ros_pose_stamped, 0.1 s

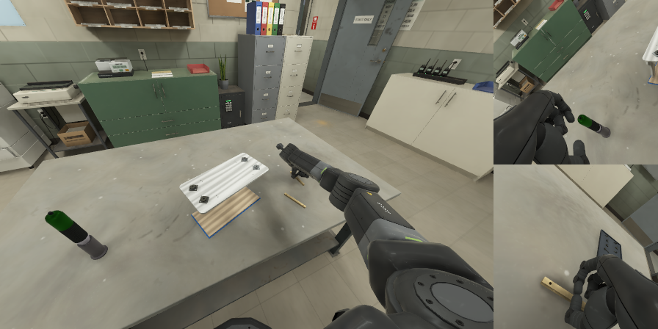R 560 -558 771, 0 0 -100, 1 -100 0, 0, tips 18 38 101, 22 51 100, 6 43 71, -10 40 63, -21 39 57. L 406 288 1152, 0 0 -100, -98 21 0, 17, tips 17 -25 107, 17 -69 108, 6 -43 74, -10 -41 66, -21 -39 59. Base. Head -24 36. Camera 99 -36 1376, 70 -33 -63, -41 -91 2
right_pose: {position: {x: 0.5601, y: -0.5575, z: 0.7710}, orientation: {x: 1.000, y: 0.006, z: 0.000, w: 0.001}}
right_gripper: {position: 0.0000}
right_thumb: {thumb_x: 0.0182, thumb_y: 0.0379, thumb_z: 0.1014}
right_index: {index_x: 0.0219, index_y: 0.0512, index_z: 0.1003}
right_middle: {middle_x: 0.0063, middle_y: 0.0431, middle_z: 0.0715}
right_ring: {ring_x: -0.0096, ring_y: 0.0399, ring_z: 0.0629}
right_little: {little_x: -0.0209, little_y: 0.0393, little_z: 0.0568}
left_pose: {position: {x: 0.4061, y: 0.2885, z: 1.1524}, orientation: {x: -0.630, y: 0.776, z: 0.000, w: 0.003}}
left_gripper: {position: 0.0166}
left_thumb: {thumb_x: 0.0167, thumb_y: -0.0247, thumb_z: 0.1067}
left_index: {index_x: 0.0169, index_y: -0.0695, index_z: 0.1076}
left_middle: {middle_x: 0.0057, middle_y: -0.0431, middle_z: 0.0742}
left_ring: {ring_x: -0.0100, ring_y: -0.0407, ring_z: 0.0658}
left_little: {little_x: -0.0212, little_y: -0.0392, little_z: 0.0593}
base: {forward: 0.0000, left: 0.0000, turn_left: 0.000}
head: {pan: -0.426, tilt: 0.637}

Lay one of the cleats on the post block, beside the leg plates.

right_pose: {position: {x: 0.5597, y: -0.5577, z: 0.7648}, orientation: {x: 1.000, y: 0.006, z: 0.000, w: 0.002}}
right_gripper: {position: 0.0089}
right_thumb: {thumb_x: 0.0178, thumb_y: 0.0287, thumb_z: 0.1056}
right_index: {index_x: 0.0180, index_y: 0.0655, index_z: 0.1077}
right_middle: {middle_x: 0.0063, middle_y: 0.0431, middle_z: 0.0748}
right_ring: {ring_x: -0.0096, ring_y: 0.0405, ring_z: 0.0653}
right_little: {little_x: -0.0209, little_y: 0.0394, little_z: 0.0586}
left_pose: {position: {x: 0.4062, y: 0.2885, z: 1.1523}, orientation: {x: -0.630, y: 0.776, z: 0.001, w: 0.003}}
left_gripper: {position: 0.0165}
left_thumb: {thumb_x: 0.0167, thumb_y: -0.0245, thumb_z: 0.1067}
left_index: {index_x: 0.0169, index_y: -0.0696, index_z: 0.1074}
left_middle: {middle_x: 0.0062, middle_y: -0.0436, middle_z: 0.0736}
left_ring: {ring_x: -0.0100, ring_y: -0.0409, ring_z: 0.0652}
left_little: {little_x: -0.0211, little_y: -0.0393, little_z: 0.0594}
head: {pan: -0.424, tilt: 0.637}
